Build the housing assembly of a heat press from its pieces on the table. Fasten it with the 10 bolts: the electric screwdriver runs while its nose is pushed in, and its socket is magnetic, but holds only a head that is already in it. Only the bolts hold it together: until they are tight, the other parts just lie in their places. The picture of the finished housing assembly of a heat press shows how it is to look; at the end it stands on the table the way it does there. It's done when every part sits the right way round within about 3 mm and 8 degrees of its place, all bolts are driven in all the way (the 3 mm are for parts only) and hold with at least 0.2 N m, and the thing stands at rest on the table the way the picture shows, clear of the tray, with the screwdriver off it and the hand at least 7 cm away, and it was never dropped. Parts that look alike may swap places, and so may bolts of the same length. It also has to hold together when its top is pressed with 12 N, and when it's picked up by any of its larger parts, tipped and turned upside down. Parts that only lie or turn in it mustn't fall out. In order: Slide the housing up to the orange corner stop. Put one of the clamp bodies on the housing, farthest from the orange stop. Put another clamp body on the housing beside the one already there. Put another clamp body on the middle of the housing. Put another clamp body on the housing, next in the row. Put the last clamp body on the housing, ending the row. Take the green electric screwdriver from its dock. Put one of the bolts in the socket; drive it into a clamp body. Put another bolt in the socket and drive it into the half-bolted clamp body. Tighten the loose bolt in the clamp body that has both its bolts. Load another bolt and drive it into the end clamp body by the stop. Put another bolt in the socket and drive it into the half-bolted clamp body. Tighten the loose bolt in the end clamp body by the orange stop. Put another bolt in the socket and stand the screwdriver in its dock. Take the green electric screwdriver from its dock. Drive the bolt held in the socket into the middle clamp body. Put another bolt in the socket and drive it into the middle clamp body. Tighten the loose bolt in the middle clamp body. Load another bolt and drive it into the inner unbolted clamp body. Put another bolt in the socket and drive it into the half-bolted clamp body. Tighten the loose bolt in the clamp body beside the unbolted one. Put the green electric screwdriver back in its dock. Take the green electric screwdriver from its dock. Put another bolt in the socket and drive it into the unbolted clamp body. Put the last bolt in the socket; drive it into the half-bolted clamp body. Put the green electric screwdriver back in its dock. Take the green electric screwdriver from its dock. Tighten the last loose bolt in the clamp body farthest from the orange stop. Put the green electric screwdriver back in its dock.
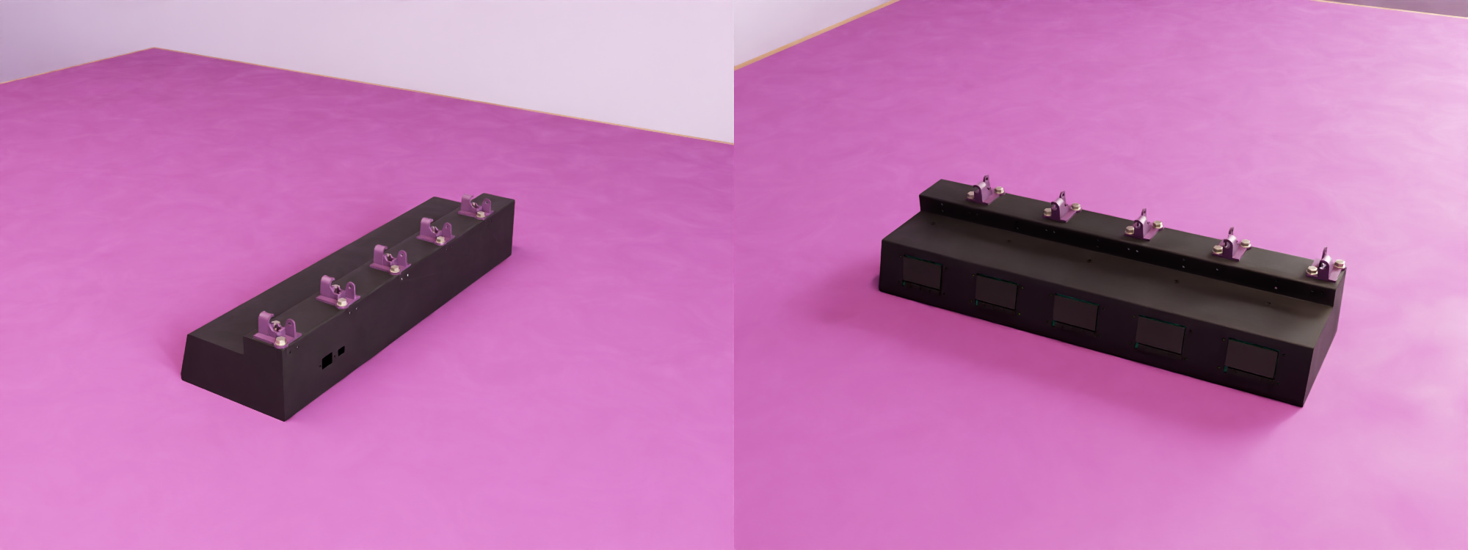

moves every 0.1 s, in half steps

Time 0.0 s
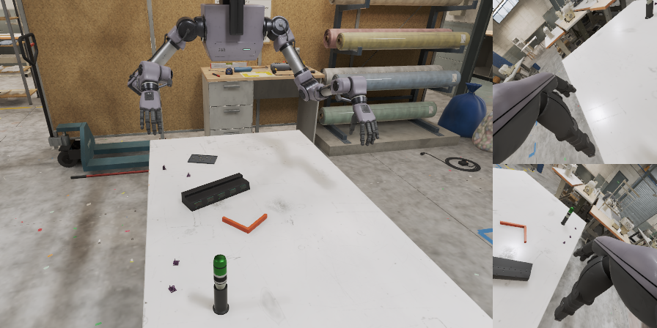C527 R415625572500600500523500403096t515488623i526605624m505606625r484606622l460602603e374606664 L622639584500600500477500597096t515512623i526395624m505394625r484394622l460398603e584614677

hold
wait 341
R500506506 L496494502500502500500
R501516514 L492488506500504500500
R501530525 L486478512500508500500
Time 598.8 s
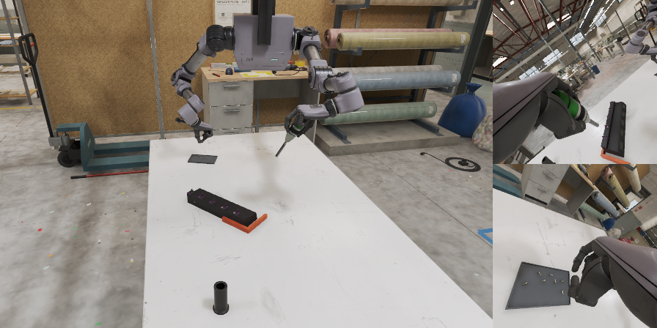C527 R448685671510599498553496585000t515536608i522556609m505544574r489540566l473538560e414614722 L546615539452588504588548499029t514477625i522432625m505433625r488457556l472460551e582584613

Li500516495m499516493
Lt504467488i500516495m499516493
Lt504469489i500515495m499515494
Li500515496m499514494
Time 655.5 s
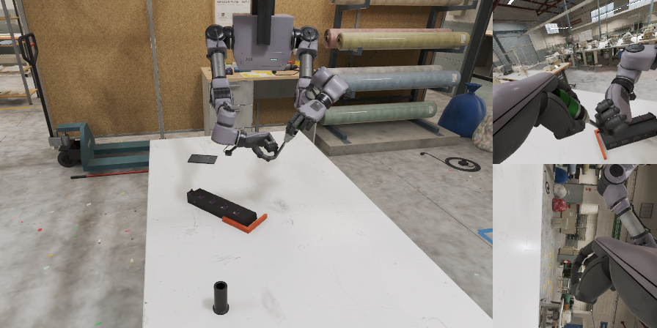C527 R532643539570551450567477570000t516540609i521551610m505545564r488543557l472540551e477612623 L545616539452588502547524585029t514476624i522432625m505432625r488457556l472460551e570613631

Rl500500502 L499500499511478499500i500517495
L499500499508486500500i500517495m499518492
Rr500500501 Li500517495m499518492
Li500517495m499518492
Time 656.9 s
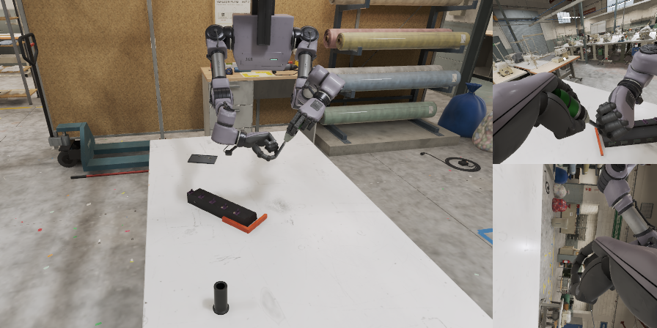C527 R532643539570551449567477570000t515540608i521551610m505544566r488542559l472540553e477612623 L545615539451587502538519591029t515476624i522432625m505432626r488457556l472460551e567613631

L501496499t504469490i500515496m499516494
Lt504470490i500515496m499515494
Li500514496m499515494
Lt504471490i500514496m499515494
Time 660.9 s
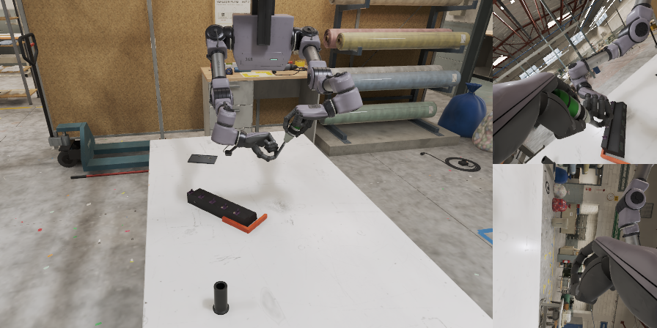C527 R532643539570551449567477570000t516540609i521551610m505545564r488543557l472540552e477612623 L545616539453588503588547499029t515476624i522432625m505432625r488457556l472460551e581585614

Rm500500499r500500499 Lt503467488i500516495m499517493
Li500516495m499517493
Lt503466487i500516495m499517493
Li500516495m499517493
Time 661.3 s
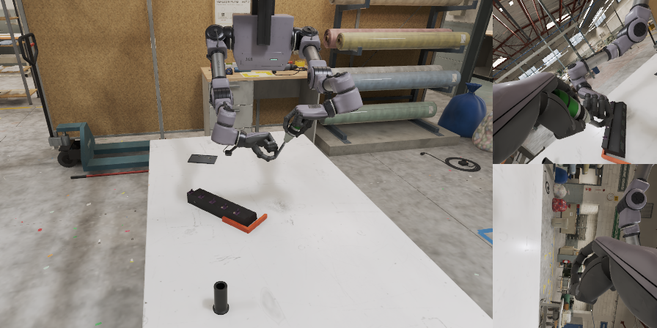C527 R532643539570551449567477570000t516540609i521551610m505545563r488543556l472540551e477612623 L545616539453588503588547498029t515476624i522432625m505432625r488457556l472460551e581584613

Lt504465487i500517495m499517493
Li500517495m499517493
L500500500i500517495m499517493
L500498500t504467488i500516495m499517493
L501498501t504468488i500515495m499516493
L501496501t503469489i500515496m499516494
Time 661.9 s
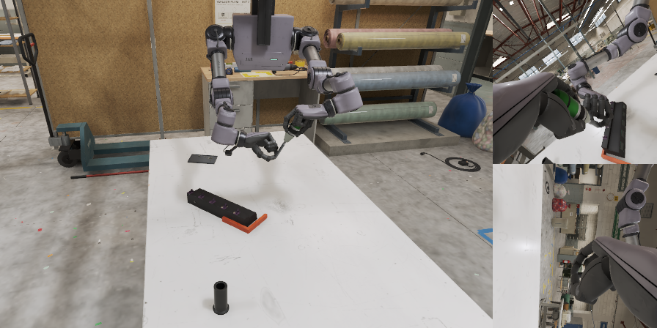C527 R532643539570551449567477570000t516540608i521551610m505545563r488543556l472540551e477612623 L545615539453588503588547498029t515476624i522432625m505432625r488457556l472460551e581585614

Li500515496m499516494
Rl500501500 L500496500t504468489i500515496m499516494
Li500515496m499516494
Lt503469490i500515496m499516494
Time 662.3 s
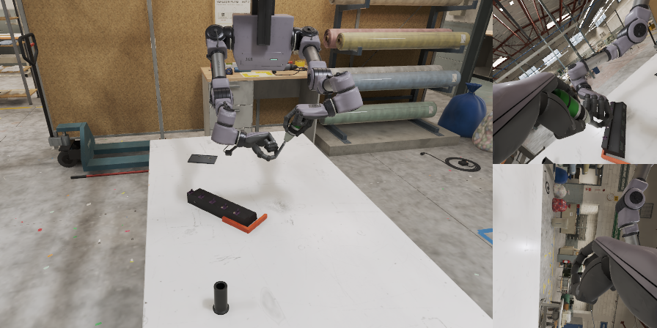C527 R532643539570551449567477570000t515540608i521551610m505545563r488543556l472540551e477612623 L546615540453588503588547499029t515476624i522432625m505432626r488457556l472460551e581585614

Rm500500499 Lt503470490i500515496m499515494
Li500514496m499515494
Lt503471490i500513496m499514494
Rl500500499 Li500513496m499514494
Lt504468489i500515496m499515494
Lt504465487i500516495m499517493
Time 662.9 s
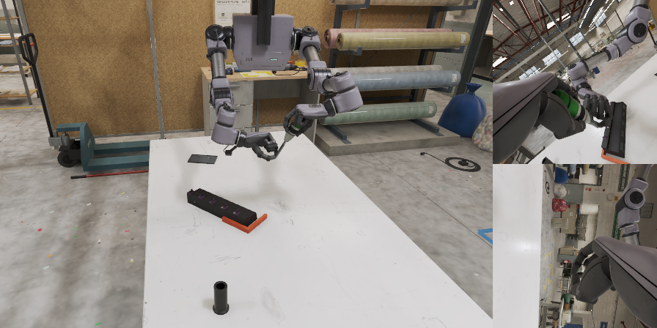C527 R532643539570551449567477570000t515540608i521551610m505545562r488543556l472540551e477612623 L546615540453588503588547499029t515476624i522432625m505433625r488457556l472460551e581585614

L499498499t504464486i500516495m499517493
Li500516495m499517493
L497498497t504465487i500516495m499517493
Rt501504498i500496497 Li500516495m499517493
Rm500500502r500500501l500499502 L498498496503498500500i500516495m499517493
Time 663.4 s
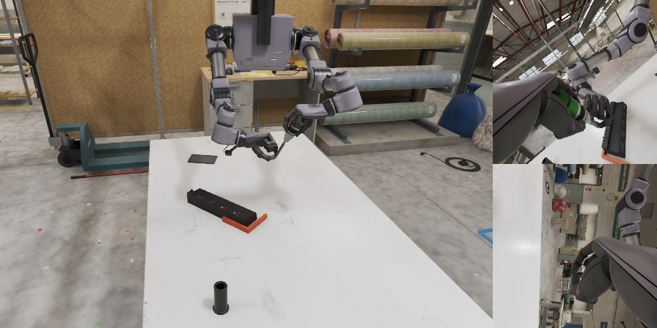C527 R532643539570551449567477570000t515540608i521551610m505545562r488543556l472540550e477612623 L545615539453588503588547498029t515476624i522432625m505432625r488457556l472460551e581585614

L501500496t504467488i500516496m499516493
Rm500499503r500499502l500499502 L503500497501496501500t504468489i500515496
L504500501501494501500t504469489i500515496m499515494
Rl500500501 L503502503503494500500i500514496m499515494
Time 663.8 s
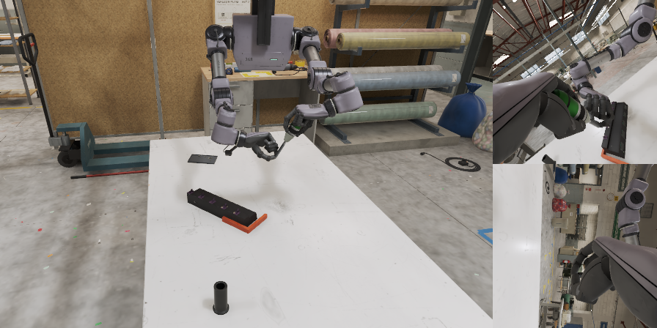C527 R532643539570551449567477570000t515540608i521551610m505544565r488542558l472539553e477612623 L546615539452588503588548502029t515476624i522432626m505432625r488457556l472460551e581586614

Rm500500501 L500500503504494498500t503470490i500514496m499514494
L499498501506492500500t503469489i500514496m499515494
L499498501504490501500i500514496m499515494
L499500499504490501500i500514496m499515494
